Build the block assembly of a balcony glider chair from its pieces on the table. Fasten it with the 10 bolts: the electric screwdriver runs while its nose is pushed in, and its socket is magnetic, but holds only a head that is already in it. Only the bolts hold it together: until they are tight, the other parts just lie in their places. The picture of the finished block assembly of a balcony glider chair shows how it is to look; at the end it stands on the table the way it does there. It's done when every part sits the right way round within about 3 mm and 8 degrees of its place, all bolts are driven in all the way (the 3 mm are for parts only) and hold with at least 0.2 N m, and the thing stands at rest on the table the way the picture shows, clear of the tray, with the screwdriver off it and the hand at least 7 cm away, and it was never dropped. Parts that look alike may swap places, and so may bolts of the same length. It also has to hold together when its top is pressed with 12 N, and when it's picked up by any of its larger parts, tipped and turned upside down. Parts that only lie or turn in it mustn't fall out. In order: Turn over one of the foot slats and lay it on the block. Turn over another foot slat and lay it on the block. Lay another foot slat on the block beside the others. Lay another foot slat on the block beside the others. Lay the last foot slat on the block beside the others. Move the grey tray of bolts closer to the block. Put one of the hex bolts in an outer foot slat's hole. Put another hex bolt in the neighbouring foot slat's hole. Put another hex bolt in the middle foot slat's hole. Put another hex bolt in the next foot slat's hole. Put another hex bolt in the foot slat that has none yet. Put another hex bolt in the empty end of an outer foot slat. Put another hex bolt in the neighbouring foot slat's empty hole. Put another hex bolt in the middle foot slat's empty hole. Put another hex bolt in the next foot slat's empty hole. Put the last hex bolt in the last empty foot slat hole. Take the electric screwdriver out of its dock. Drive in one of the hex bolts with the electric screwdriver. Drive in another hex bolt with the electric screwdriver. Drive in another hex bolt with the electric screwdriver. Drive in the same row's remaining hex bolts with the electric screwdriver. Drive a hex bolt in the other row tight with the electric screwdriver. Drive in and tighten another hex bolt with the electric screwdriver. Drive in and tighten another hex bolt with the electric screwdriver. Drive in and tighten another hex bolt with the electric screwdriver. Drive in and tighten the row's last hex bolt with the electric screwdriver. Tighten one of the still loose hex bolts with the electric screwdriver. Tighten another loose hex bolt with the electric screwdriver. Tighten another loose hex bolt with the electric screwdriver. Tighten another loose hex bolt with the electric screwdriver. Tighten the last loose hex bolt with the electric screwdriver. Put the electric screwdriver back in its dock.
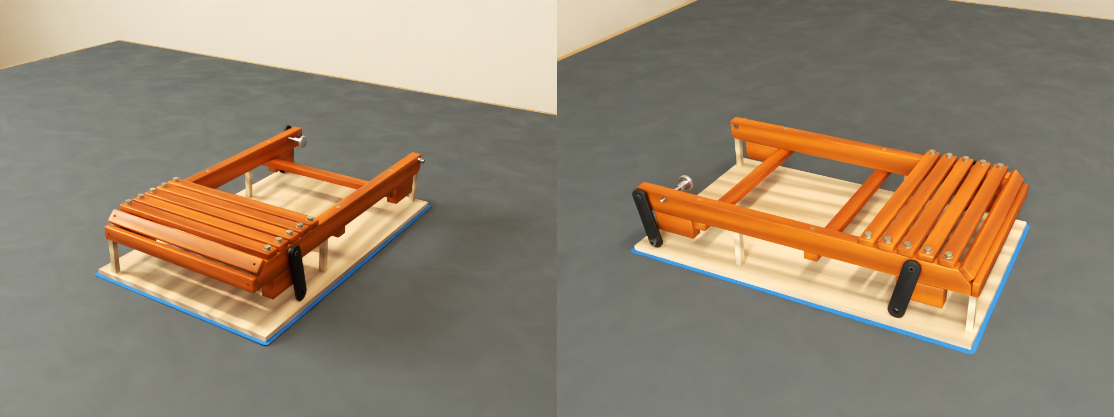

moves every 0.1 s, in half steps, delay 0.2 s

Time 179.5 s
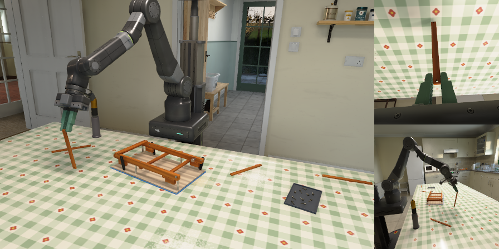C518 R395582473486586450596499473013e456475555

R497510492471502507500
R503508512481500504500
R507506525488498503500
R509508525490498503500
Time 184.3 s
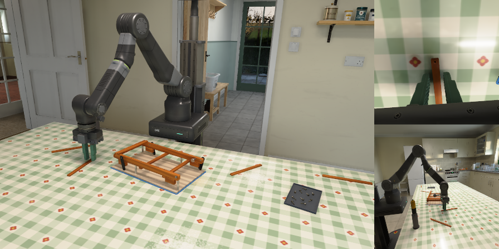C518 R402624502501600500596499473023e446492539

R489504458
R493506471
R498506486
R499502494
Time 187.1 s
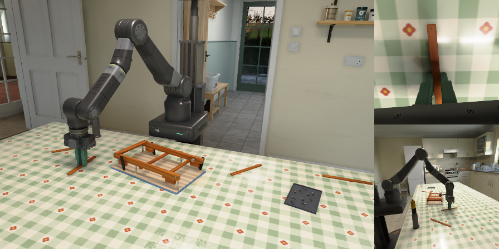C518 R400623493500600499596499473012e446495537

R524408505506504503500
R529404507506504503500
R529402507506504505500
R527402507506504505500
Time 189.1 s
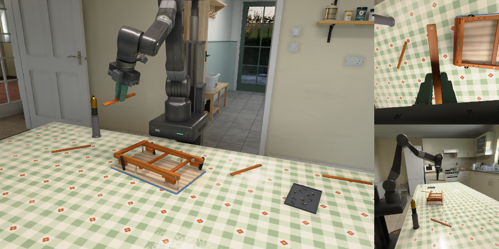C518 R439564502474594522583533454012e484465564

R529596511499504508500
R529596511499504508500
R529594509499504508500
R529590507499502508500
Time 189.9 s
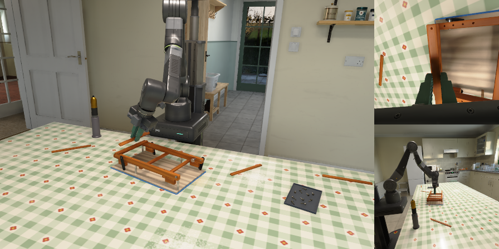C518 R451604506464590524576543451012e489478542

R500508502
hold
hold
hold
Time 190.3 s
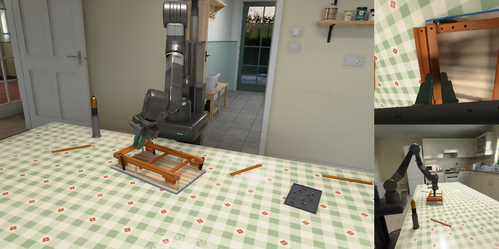C518 R452609506464590524576543451012e489480539

hold
R498500502
R498502500
R498502500
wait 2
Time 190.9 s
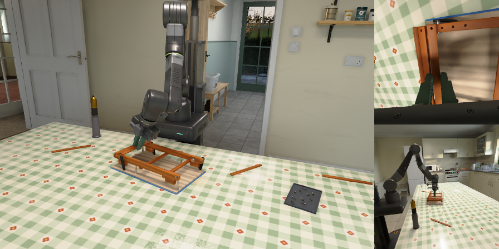C518 R451609505464590524576543451012e489480539

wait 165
R500500502500500500508
hold
hold
hold
hold
hold
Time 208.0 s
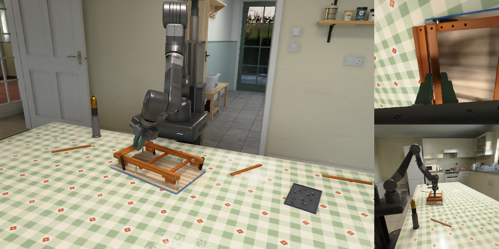C518 R451609505464590524576543451020e489480539

R500496502
R502486498
R504474496
R498456500500502498500
R483446504498506496500
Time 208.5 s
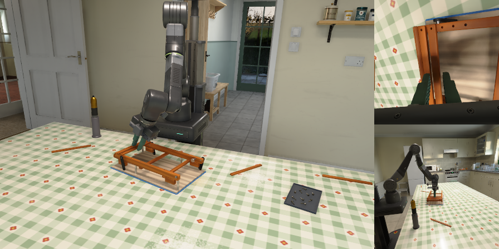C518 R452608505464590524576543451020e489479540

R452454517497510492500
R426474530498514486515
R411488536496516483500
R409496536496516485500
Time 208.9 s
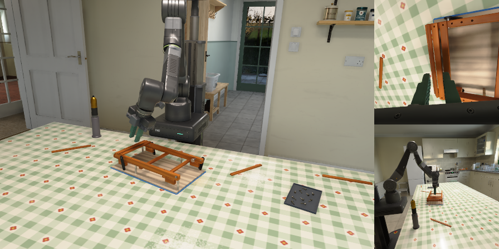C518 R445598507470592524575539446020e482474548

R409504536493516487500
R409510536491516487500
R409512536491516489500
R409514536491514491500
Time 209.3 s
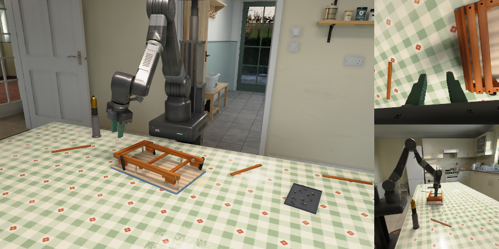C518 R426598514484596523572527436035e468474551

R411516536489514491500
R411518536487514492500
R411520536487514494500
R411522536489514495500
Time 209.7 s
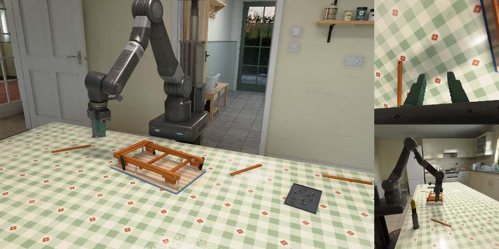C518 R406602522494598516566516426035e454476554

R412530534489514495500
R414536530486514496500
R420538531486512498500
R430534530488512501500
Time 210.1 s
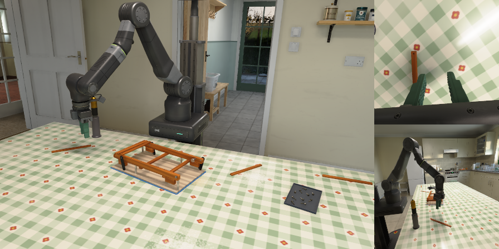C518 R387608529500600507558506419035e439483557

R449526522492508501500
R468516513496504502500
R487506505
R498500502
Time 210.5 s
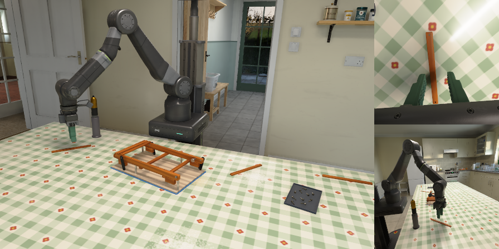C518 R373615535501600500552499415035e430488560

hold
hold
hold
hold
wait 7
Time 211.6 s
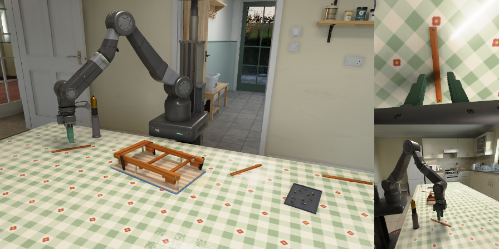C518 R372616535500600499552499414035e429488560

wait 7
R502502500500500500497
R502510500
R502520500500502500500
R504532502
R504540502500500500497
R502536500
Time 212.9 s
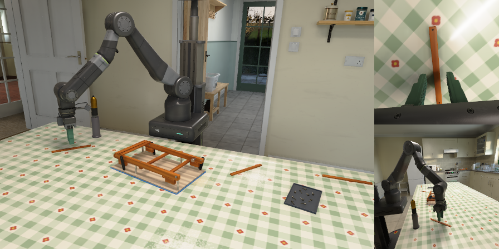C518 R372619535500600500551499414032e428491558

R502522500498500502497
R502508502
R502502502500500500496
hold
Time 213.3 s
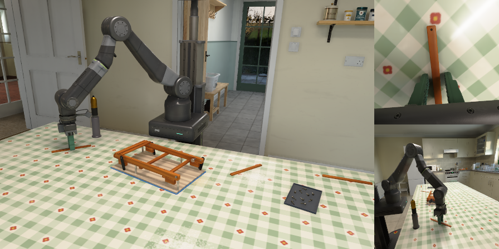C518 R372626535500600499551499414026e425494556

R502498500500500500497
hold
R502498500500500500497
hold
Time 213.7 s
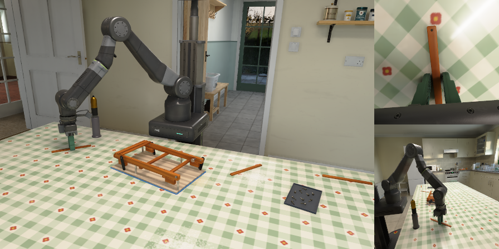C518 R372626535500600499551499414020e425494556

R502498500500500500497
hold
R502498502500500500497
hold
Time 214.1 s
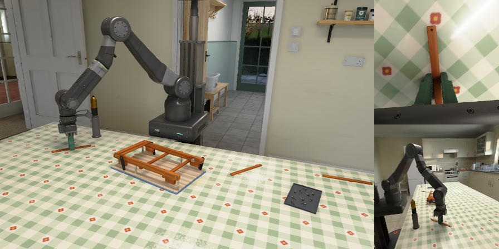C518 R372626535500600499551499414013e425494556

R502498500500500502497
hold
hold
hold
hold
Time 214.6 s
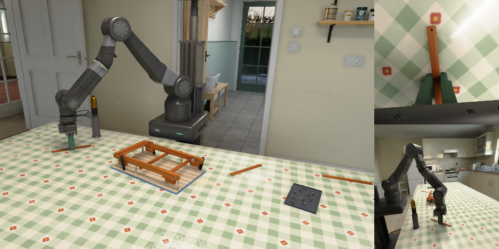C518 R372626535500600499551500414012e425494556

hold
R502492502
R502480502
R508460499
R517436494502498500500
R529418489504496500500
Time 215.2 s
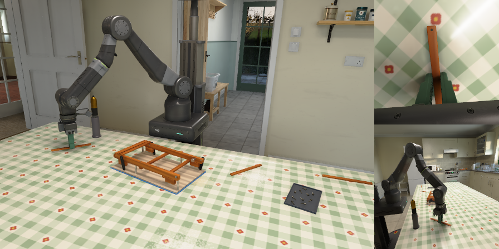C518 R372622535500600499551500414012e427491557

R546414487506494499500
R554414484508492499500
R557414480510492501500
R561418479510490501500
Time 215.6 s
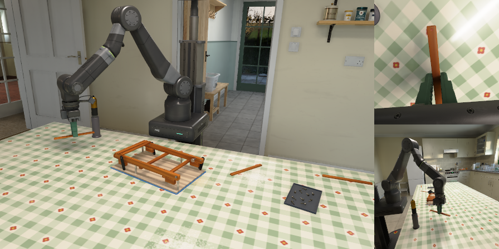C518 R381604532500600503555503416012e439480561

R573426476510488501500
R584438473512488503500
R590452472513488506500
R592464470513486508500
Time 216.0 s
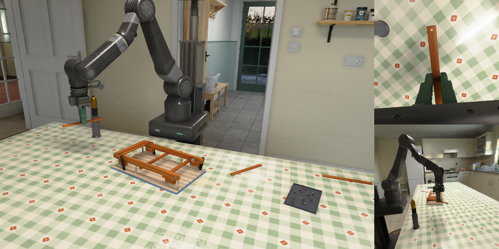C518 R396589527497599511561511422012e454472563

R594474470513484508500
R594482468511484509500
R595486464511484511500
R595494462509484511500
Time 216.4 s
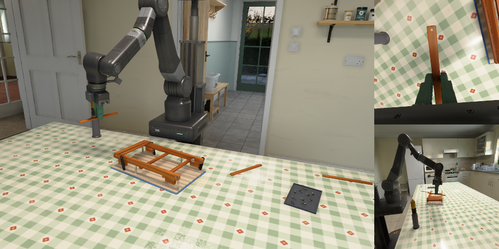C518 R413583520490598519568521429012e465468563

R595502462509486511500
R590516466507486513500
R586536470505486513500
R576556472503486510500
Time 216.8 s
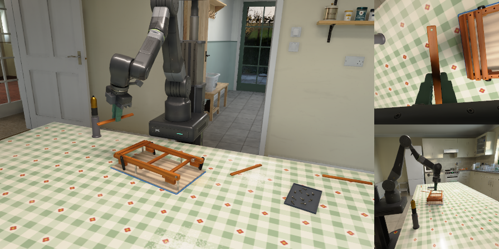C518 R435583511477594525573533440012e479468558

R565572477503488510500
R556580484501490510500
R550578486501492508500
R537564490500492504500
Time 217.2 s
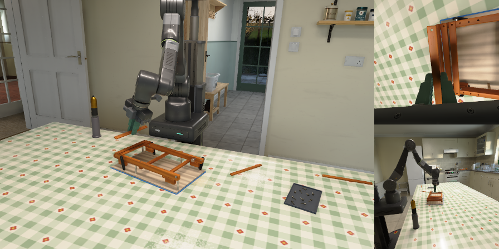C518 R450598506467591525575541448012e488474547

R521546494
R508528501
R500512502500500500500
hold
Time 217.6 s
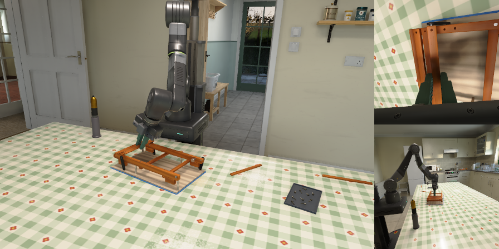C518 R455608504464590524576543451012e491479540

hold
R500498502
hold
R500500502
R500504502
hold
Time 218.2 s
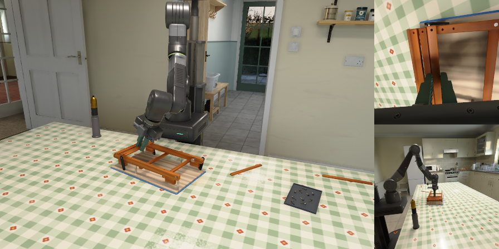C518 R455609504464590524576543451012e491480539

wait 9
R498500502
hold
hold
hold
hold
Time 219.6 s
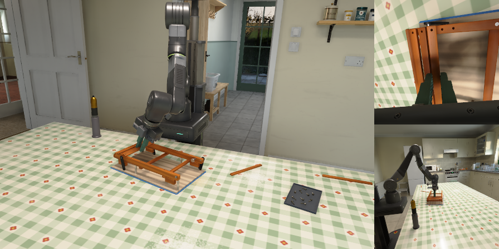C518 R455610504464590524576543451012e491481538

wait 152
R500498502500500500508
hold
hold
hold
R502498502
R504490500
R508480499
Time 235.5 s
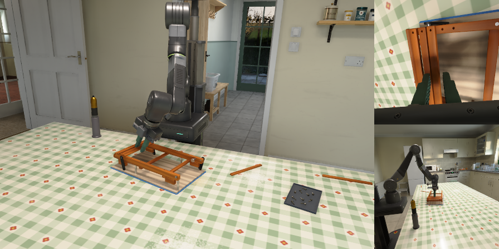C518 R455610504464590524576543451020e491481538

R510464497
R511450495
R510442497
R508444499
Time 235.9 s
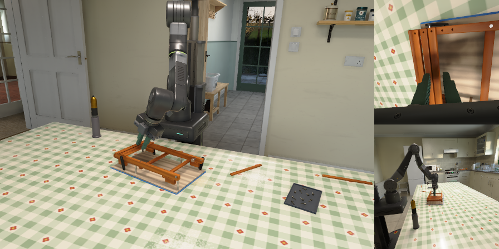C518 R457604503464590524575543451020e492477543

R504458500
R500474500
R498488500
hold
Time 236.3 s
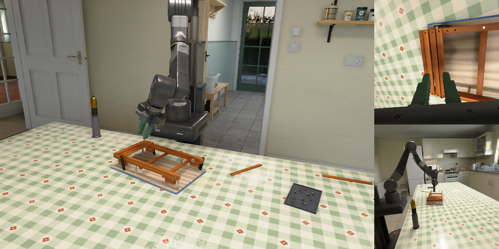C518 R458594502464590524576543451020e493473548

R500498502
hold
hold
B500501500
B500507500
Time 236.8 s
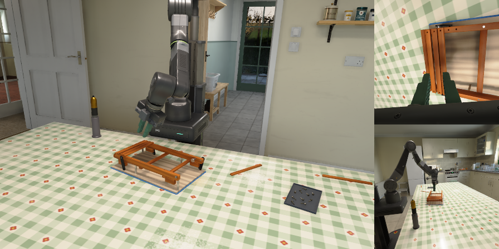C518 R458593502464590524576543451020e493473549

B500518500
B500532500
B500544501
B500553501
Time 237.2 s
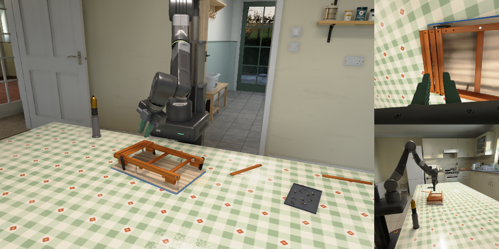C518 R460593501464590524576543451020e496473547

B500559500
B500562500
B500563501
B500561501
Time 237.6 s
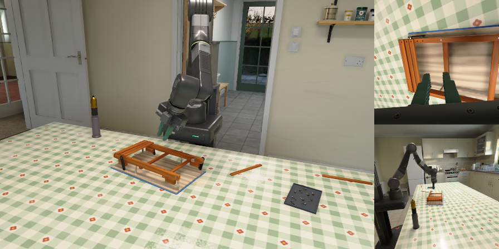C518 R485593492464590524576543451020e523473538

B500557500
B500549500
B500538500
B500525501
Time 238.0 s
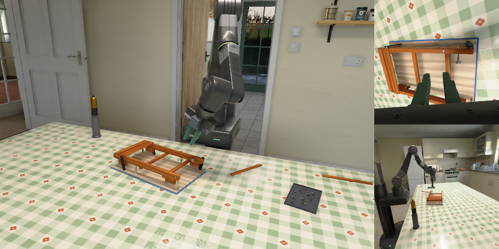C518 R509593484464590524576544451020e546473529

B500512500
hold
hold
hold
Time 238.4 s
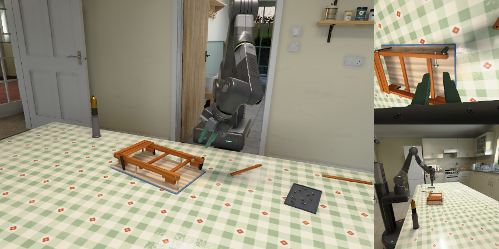C518 R518593480464590524576544451020e552473527

hold
hold
hold
hold
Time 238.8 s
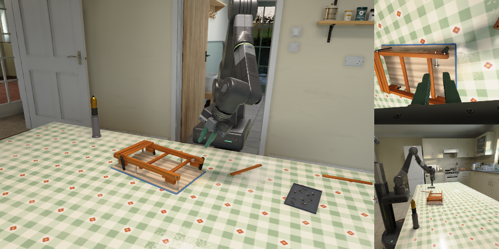C518 R517593481464590524576543451020e552473527

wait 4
R504500502
R511500505496502498500
R527504511493506493515
R548506518489510489500
R568512524486512484500
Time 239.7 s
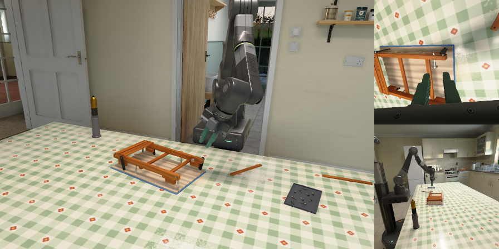C518 R520594481466591522576540448020e553472528

R581518527482516482500
R589526528482520482500
R590534526482522480500
R586540526482522480500
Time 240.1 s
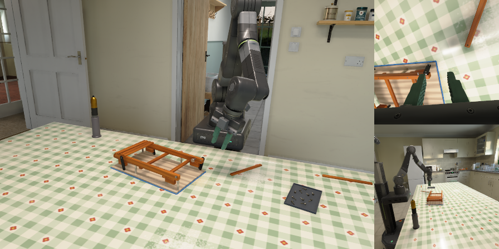C518 R537598486479597514573525436035e558469534

R582548525484522482500
R578552525488522485500
R568552524490520485500
R554544520489518487500
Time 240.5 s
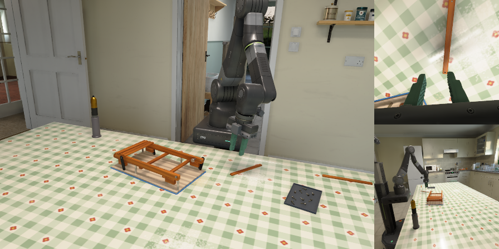C518 R555608492493600505563508423035e564470534

R537532514493512491500
R521518510497508494500
R507508505
hold
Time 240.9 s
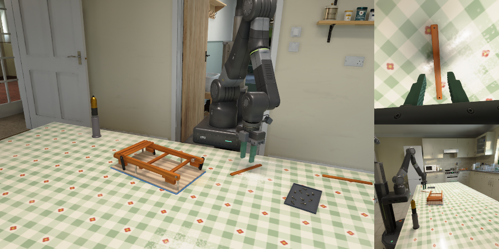C518 R564615495499600500555500417035e569472531

hold
hold
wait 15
R500500502498500500497
R500508502
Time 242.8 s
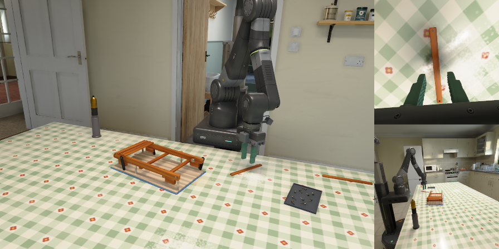C518 R564616495500600500555500416035e569472531

R500520502500500500500
R498534502500500500497
R498542500500500500500
R498536502500500500497
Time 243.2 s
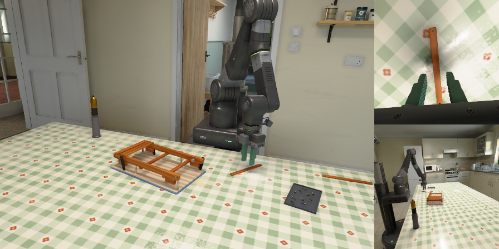C518 R564620495500600499555499416030e570475527

R500524502
R500510502500500500497
hold
hold
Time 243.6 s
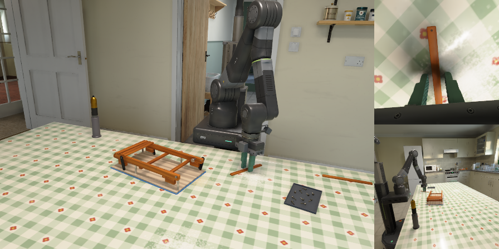C518 R564626495500600500555500416024e572479522

R500500502500500500497
hold
R498498502500500500497
R498498502
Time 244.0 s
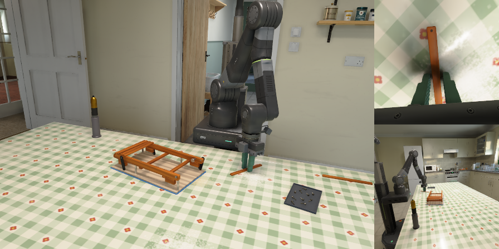C518 R564626495500600500555500416021e572479522

R500498502500500500497
hold
R500498500498500500497
hold
